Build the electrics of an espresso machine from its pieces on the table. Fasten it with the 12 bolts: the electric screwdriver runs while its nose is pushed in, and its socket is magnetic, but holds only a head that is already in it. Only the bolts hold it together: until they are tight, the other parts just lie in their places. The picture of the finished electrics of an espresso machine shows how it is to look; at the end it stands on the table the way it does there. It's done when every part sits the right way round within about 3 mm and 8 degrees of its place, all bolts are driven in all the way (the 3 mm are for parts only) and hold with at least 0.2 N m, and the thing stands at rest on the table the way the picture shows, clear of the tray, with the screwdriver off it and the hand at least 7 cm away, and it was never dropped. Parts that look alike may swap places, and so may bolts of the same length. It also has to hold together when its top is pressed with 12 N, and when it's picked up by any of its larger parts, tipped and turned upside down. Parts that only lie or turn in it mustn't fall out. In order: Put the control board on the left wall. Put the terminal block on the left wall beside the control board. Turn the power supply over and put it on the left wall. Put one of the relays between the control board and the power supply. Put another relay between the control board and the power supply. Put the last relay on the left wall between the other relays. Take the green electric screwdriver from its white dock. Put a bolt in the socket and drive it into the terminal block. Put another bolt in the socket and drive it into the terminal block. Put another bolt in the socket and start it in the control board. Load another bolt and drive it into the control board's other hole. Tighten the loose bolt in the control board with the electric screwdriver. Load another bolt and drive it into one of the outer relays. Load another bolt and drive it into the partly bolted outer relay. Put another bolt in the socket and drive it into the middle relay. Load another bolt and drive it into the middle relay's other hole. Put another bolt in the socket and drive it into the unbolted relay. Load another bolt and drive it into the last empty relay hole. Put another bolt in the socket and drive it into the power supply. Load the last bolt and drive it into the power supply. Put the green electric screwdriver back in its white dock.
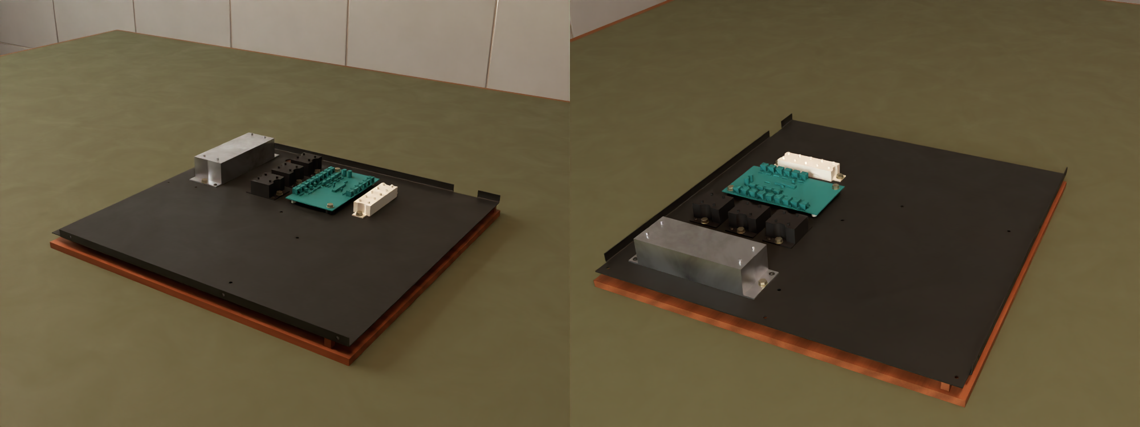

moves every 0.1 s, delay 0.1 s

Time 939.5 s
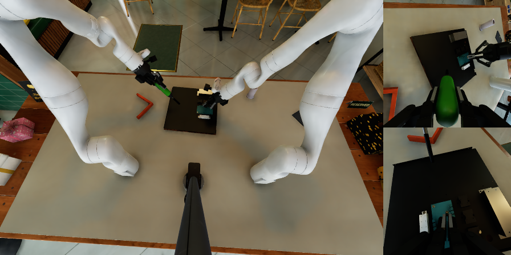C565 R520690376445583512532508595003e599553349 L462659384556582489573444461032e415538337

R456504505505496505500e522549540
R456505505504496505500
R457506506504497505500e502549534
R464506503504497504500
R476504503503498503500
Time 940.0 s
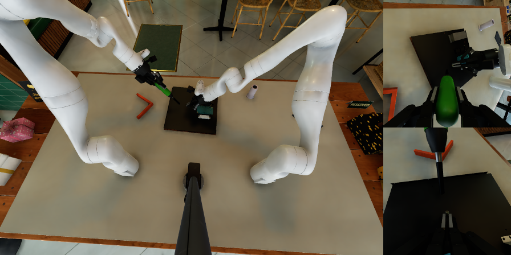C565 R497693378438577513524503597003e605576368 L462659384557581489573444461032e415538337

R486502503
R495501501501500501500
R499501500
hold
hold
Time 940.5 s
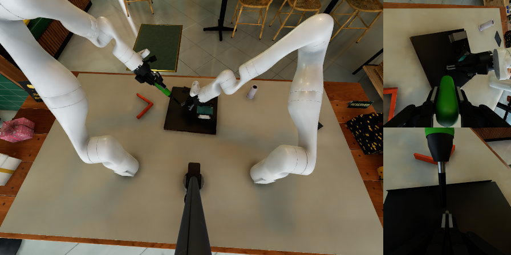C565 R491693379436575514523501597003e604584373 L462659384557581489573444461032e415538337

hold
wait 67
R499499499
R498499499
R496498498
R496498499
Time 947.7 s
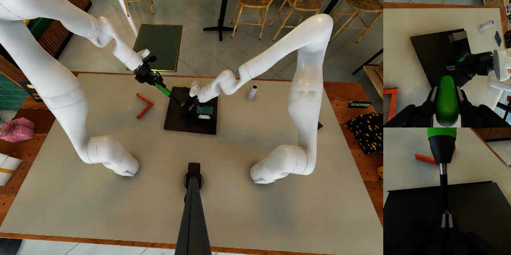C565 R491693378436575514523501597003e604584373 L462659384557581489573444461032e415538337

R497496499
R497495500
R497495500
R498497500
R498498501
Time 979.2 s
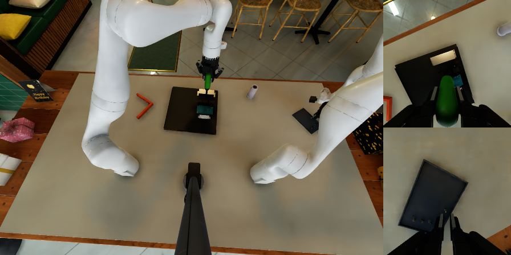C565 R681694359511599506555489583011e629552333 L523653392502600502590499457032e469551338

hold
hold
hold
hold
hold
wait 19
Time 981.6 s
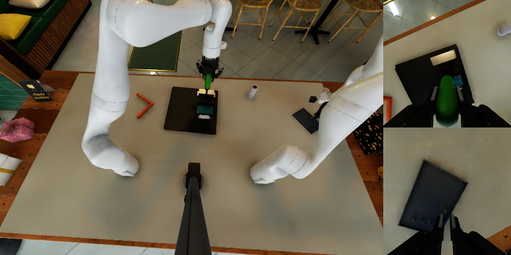C565 R681694359511599506555489583011e629552333 L523653392502600502590499457032e469551338

hold
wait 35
R500502500500499500500 L500501500
R500505500 L501504500
R500508499499498500500 L501508500
R500509500 L501510500
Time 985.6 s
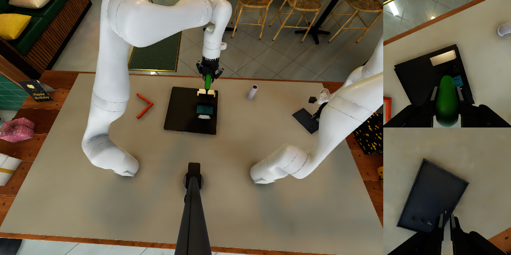C565 R681696359511599506554489583011e630552334 L523655392502600502590499457032e470551338

R500508500500499500500 L500509500
R500507499500499500500 L500506500
R500504500 L500503499
R499503500 L500501499
Re498501503 L500501500
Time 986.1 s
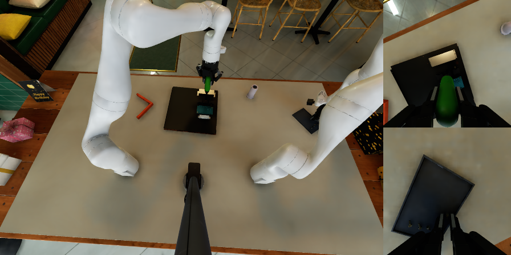C565 R681699359511599505552490585011e632555335 L523659392502600502590499457032e471552339

R499501499500500500497 L500502500
R500500500 L500503500
L500504500
L500503500
hold
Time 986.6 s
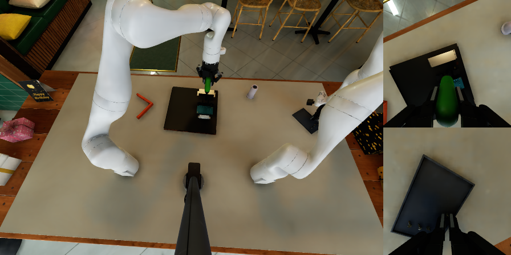C565 R681700359511599506552489585007e632555336 L523660392502600502590499457032e471552339

hold
R499500500 L499503499
R498500500
R497499499
R495499499
R493500498
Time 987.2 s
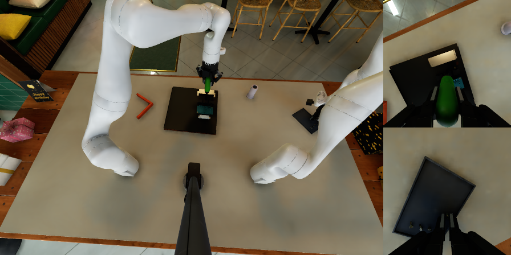C565 R680699359511599506552489585007e631555336 L523660392502600502590499457032e471552339

R492500499
R494499499
R495500499
R497501499500500500504
hold
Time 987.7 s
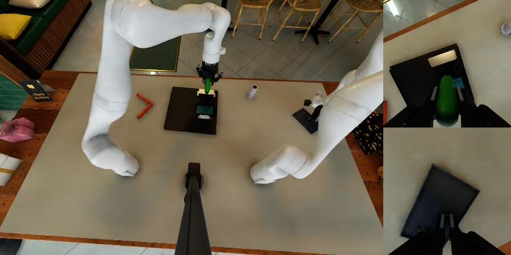C565 R677700358511599506552489585007e630553335 L523660392502600502590499457032e471552339

hold
R501500499499500502500
R502500499497500504500
R504500498496500507500
R503500498496500508500
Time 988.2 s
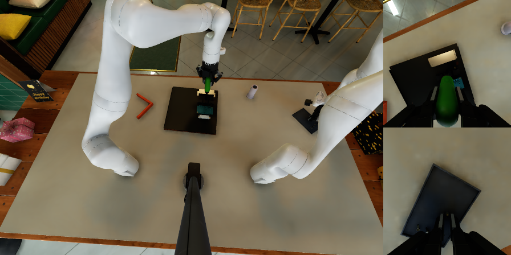C565 R677700358507600503552494585011e630554336 L523660392502600502590499457032e471552339

R504500497496500506500
R502501499497500504500
hold
hold
hold
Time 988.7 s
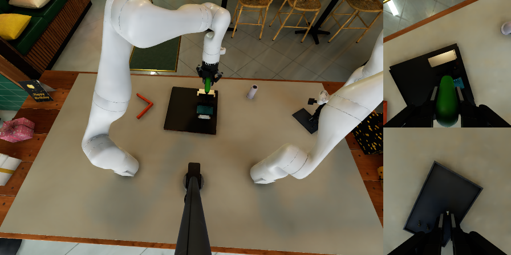C565 R679699357499600498553502585011e634558338 L523660392502600502590499457032e471552339

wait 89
L499502500
L499500500
L499499500
L499497500
hold
L500497500
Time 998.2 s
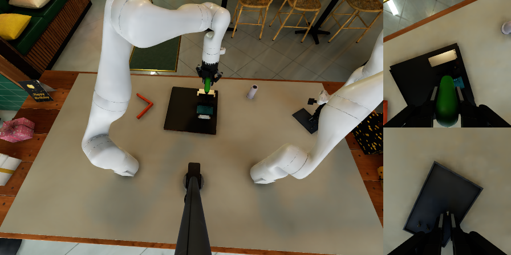C565 R679699357499600498553502585011e634558338 L523660392502600502590499457032e471552339

L500499499
L500501499
L500502499
L499503499
L499503499
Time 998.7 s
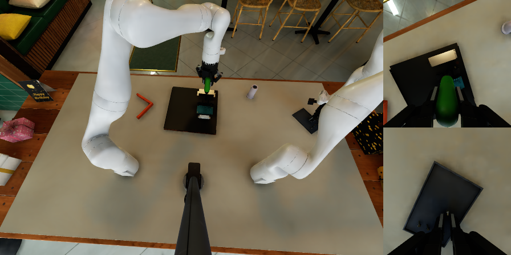C565 R679699357499600498553502585011e634558338 L523660392502600502590499457032e471552339

hold
L500500500
hold
hold
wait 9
L500501500
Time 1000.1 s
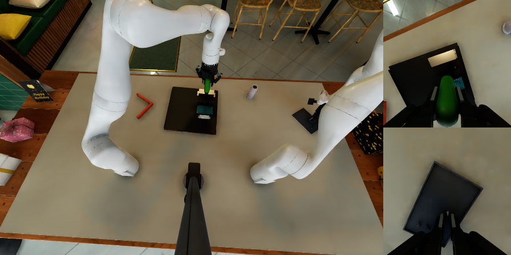C565 R679699357499600498553502585011e634558338 L523661392503600502590499457032e470552339

L500502500
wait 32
L500503499
R500501501500499500500 L500504499
R500502501 L500505499
R500503500500499500500 L500506500
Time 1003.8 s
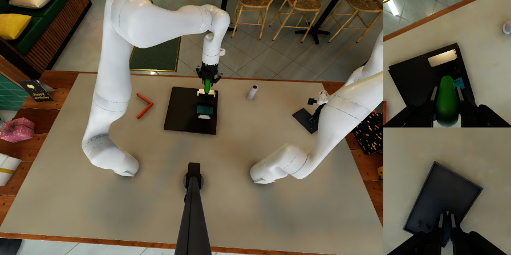C565 R679700357499600498552502585011e634558338 L523661392502600502590499457032e471552339

hold
L499506500500500500500
hold
R500500500500500500489
hold
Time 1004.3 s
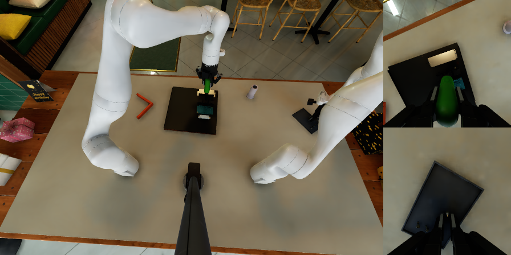C565 R679700357499600498551502586011e634558338 L523662392502600502590499457032e471552339

hold
hold
hold
hold
hold
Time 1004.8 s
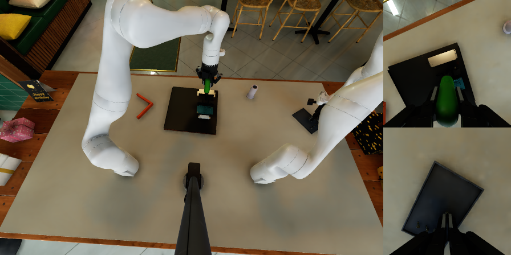C565 R679700357499600498551502586002e634558338 L523662392502600502590499457032e471552339

hold
L500505500
hold
hold
L499505500
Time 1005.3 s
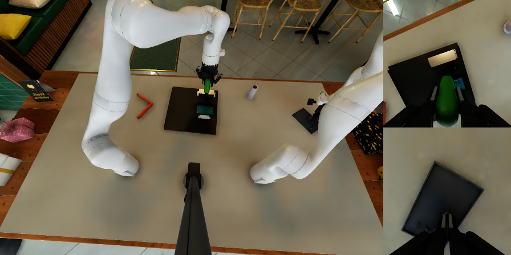C565 R679700357499600498551502586002e634558338 L523662392502600502590499457032e471553339

hold
L500505500
hold
L500506499
hold
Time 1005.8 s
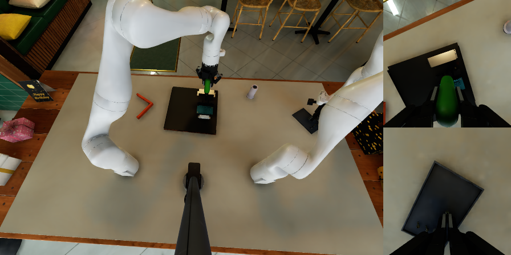C565 R679700357499600498551502586002e634558338 L523662392502600502590499457032e471553339

hold
hold
hold
hold
hold
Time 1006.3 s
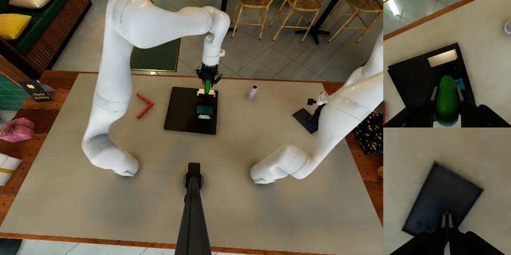C565 R679700357499600498551502586002e634558338 L523662392502600502591499458032e471553339

hold
hold
hold
hold
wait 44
R500497500 L499503500
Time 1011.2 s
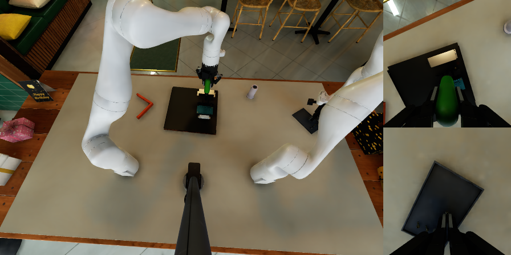C565 R679700357499600498551502586002e634558338 L523663392502600502590499457032e471553339

R499493500 L499499500
R495487501 L499492500
R487485502500499502500 L498486501
R475484503501498503500 L495476505500501499500
R464486503501498504500e480485493 L490472512499501498500
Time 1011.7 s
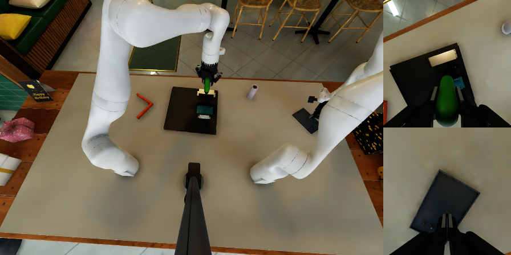C565 R675695358498600499551502586002e631555336 L522658392503600502590499457032e470552338

R453489504501498505500 L481474519498502495500
R449492505501498505500 L473476524498503493500
R448494504501498505500 L466479527499504491500
R449495504501498506500 L463484525499504490500
R450495505502497506500 L459490522498504490500
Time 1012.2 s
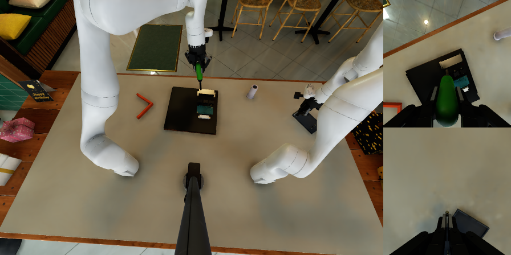C565 R649690360489599501547504588002e620547332 L509646403514599500587488452032e457547342

R450495506502497506500e484492495 L458493517498505489500
R450496506502498506500 L457496509499505488500
R451498506502498506500 L458497502499505488500
R450499507502498506500 L460499494499505489500e466491494
R449499507502498506500 L461501486499504489500
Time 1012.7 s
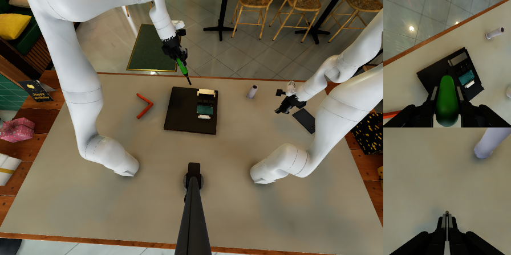C565 R622688364479598504542506590002e613543329 L486644409534594495577469445032e435543345

R449500506502498505500 L463502480499504489500
R449500505502497506500 L465505476499504490500
R448501504502497506500 L469509470499504491500
R449501504502498506500 L473512467499504491500
R449500504503498505500e490500504 L478517467499503492500
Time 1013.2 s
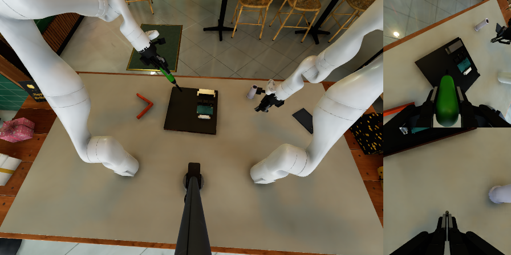C565 R593689367469595505537507592002e607542329 L467648397550586491566455439032e419538338

R449498506503498505500 L483520471499502494500
R448498504503498506500 L492519479500502496500
R448499504503498506500 L498516487500501498500
R448500504502498506500 L502511493499501499500
R450500506502498506500 L502506498
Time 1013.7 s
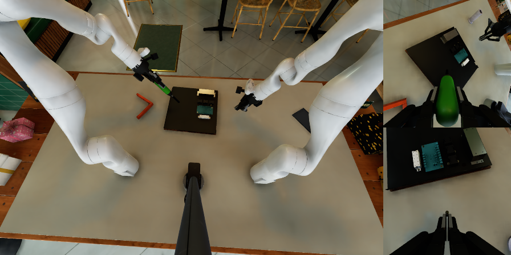C565 R565688370459591508533506594002e603542332 L462658385557581489560450438032e411538336

R451500507503498506500e496508514
R451499507503498506500 L500500500
R450500506503498505500 L500500500
R450501506503498505500
R450502506503498506500
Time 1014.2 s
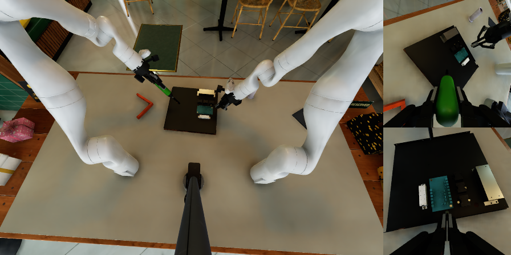C565 R538689373451586510528505596002e599546340 L462659385557581489559449437032e411539338

R451502507503498506500
R453502507503499505500
R455502507503499505500
R455503507503498506500
R455503508503499506500e518552540
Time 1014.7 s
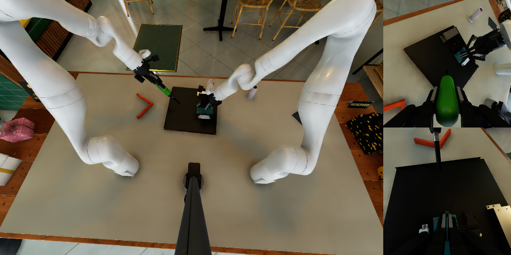C565 R512690376443581512525503597002e603560355 L462659385557581489559449437032e411539338

R456504507503499505500e508552536
R462504506503499504500
R473504504502499503500
R484502503
hold
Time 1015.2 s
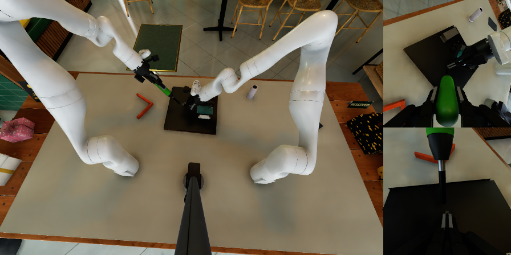C565 R492692379437576513522501598002e604581371 L462659385557581489559449437032e411539338

R499500501 L500499500
hold
hold
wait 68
R499500500
R499500499
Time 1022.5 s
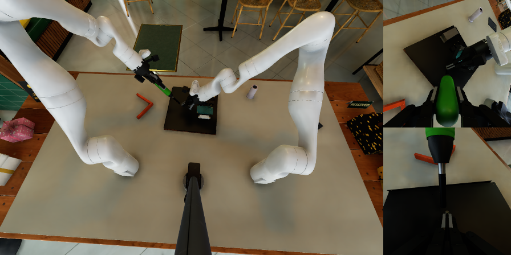C565 R492693379437576514522501598002e603582372 L463659385557581489559449437032e411539338

R497499497
R496499496
R496498497e502506503
R497496499e502504502
R497495500e498498499
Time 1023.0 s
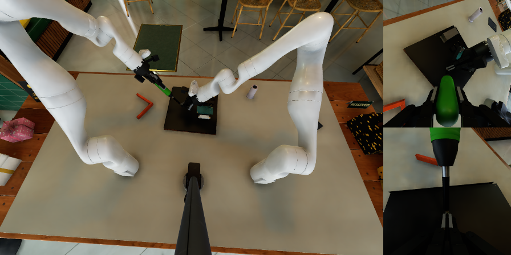C565 R490692378436576514522501598002e603583372 L463659385557581489559449437032e411539338

R497495500e496494498
R497497500e496496498
Re499499500
R499500499502502500500e502507504
R500499499504505500500
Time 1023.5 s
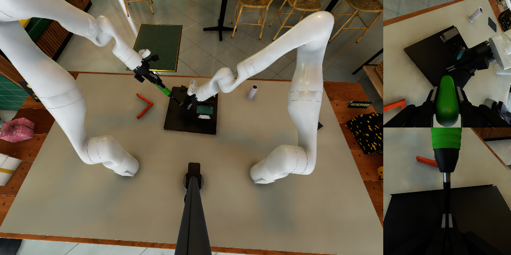C565 R489691378437576514522501597002e602582372 L462659385557581489559449437032e411539338

R500499499505507499500
R499499500505507499500e497521511 L500500500501499499500
R498500499505507499500
R499500499505508499500
R499500499505508499500
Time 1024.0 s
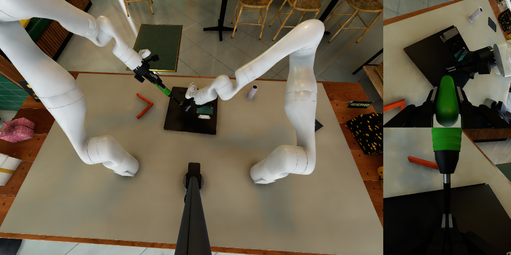C565 R489691378441576527533493594002e601591376 L462659385557581488559449438032e411539338

R499500499506507499500
R499500499506507499500
R499500498505507499500
R499500499503505499500
R500500500502502500500e493506502
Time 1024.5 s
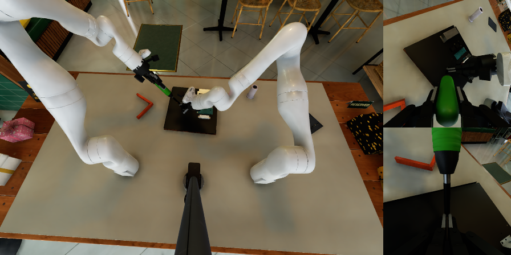C565 R488690377447573542546483587002e590594379 L462659385557581488559449438032e411539338

R500500500
hold
hold
hold
hold
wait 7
